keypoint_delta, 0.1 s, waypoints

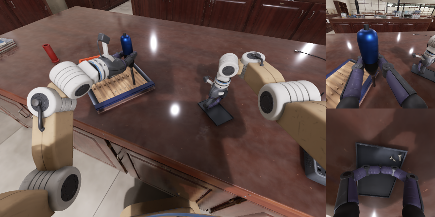R 236 538 457, 0 100 1, 83 0 55, 0, tips 0 -9 125, 0 7 126. L -99 271 470, 50 20 84, 87 -5 -50, 14, tips 0 -8 150, 0 -39 157. Base. Head -8 50. Camera 535, 0 77 64, 100 0 0

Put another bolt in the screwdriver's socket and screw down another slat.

R500506499500501499500501499t500502502i500495500 L502499500487502508510501494t504451459i496565482 B500500500 E503500
